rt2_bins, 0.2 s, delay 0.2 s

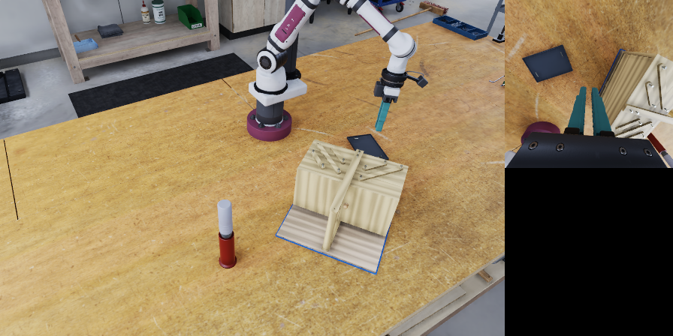R 374 152 192, 6 -10 -99, 76 -64 11, 10. Camera 1007 -669 880, -64 38 -67, 50 86 1

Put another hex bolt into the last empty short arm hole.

0 122 149 104 120 137 153 223
